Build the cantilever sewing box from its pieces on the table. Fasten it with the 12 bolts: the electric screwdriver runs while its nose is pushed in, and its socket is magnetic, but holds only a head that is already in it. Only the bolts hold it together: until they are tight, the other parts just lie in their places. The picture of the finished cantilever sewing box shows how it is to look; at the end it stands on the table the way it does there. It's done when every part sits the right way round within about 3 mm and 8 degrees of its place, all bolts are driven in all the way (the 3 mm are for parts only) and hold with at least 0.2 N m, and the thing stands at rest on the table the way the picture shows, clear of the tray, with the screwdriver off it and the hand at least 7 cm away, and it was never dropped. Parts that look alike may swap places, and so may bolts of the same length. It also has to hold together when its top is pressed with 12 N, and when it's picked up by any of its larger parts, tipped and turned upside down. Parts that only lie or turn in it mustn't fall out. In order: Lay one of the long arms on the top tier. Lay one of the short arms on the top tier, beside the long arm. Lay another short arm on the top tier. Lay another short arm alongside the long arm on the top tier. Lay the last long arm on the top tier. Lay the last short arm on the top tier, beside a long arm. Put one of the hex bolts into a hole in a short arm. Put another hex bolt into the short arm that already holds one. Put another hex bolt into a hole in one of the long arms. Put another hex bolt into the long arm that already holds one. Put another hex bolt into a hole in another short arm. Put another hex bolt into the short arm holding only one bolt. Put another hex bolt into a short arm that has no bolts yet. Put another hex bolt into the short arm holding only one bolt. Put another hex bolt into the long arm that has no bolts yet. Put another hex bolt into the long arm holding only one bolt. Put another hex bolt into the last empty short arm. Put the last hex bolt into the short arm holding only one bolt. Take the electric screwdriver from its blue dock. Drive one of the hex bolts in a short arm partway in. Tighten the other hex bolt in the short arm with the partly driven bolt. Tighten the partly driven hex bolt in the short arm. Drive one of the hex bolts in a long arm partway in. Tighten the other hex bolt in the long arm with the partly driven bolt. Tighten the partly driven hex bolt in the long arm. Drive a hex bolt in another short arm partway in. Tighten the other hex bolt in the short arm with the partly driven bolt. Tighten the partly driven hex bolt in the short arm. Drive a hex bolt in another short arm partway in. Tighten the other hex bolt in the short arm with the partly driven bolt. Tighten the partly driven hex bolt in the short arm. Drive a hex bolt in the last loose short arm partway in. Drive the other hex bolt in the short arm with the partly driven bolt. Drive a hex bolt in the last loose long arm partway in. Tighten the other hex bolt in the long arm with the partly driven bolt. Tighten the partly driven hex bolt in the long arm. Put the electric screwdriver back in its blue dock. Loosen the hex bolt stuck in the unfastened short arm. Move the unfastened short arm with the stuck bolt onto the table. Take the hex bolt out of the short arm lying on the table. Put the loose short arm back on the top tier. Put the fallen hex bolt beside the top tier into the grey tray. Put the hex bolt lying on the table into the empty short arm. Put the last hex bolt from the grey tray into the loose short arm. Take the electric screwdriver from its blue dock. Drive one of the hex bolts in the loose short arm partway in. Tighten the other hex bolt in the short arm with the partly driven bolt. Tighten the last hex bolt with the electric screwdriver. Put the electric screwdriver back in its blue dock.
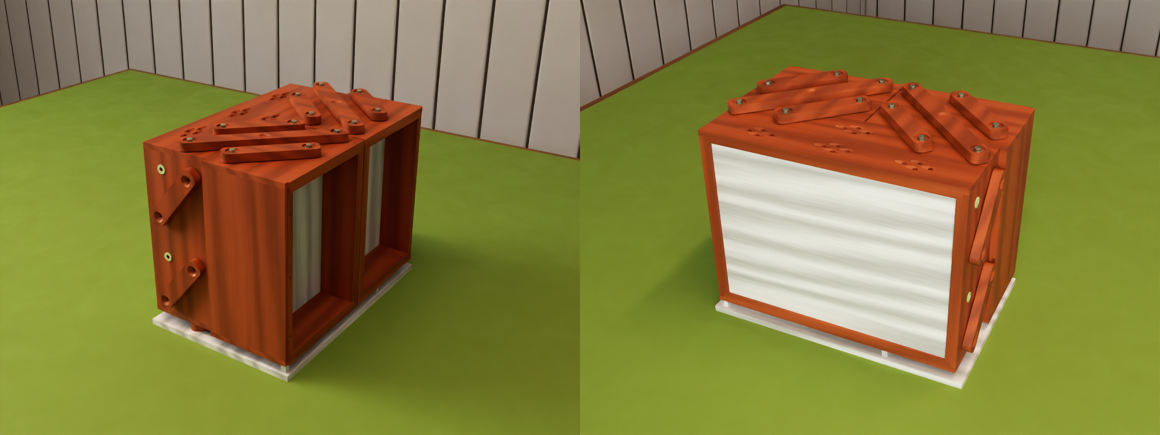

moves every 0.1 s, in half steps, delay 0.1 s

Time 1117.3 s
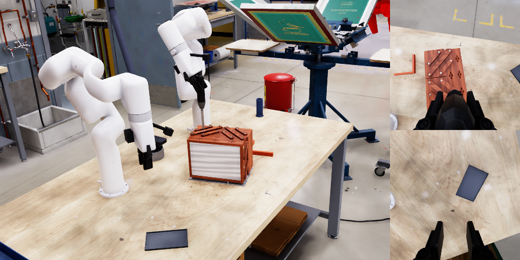C523 R446659557500600499544499410034e369591631 L495624652545586477454500411035e485587770

L500496500
hold
hold
hold
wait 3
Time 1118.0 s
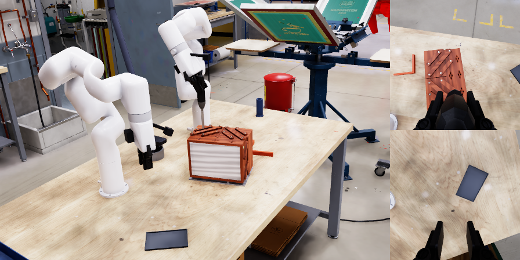C523 R446659557500600499544499410034e369591631 L495624651545586477454500411035e485587770

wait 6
L498504500
L498510502
L496518502
L496518502
L498518502
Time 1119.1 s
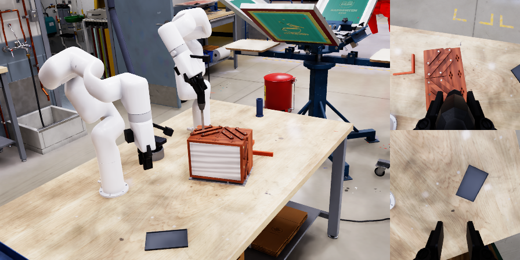C523 R446659557500600499544499410034e369591631 L495626652545586477454500411035e485587771

L500514502
L500510502
L500508500
L498506500
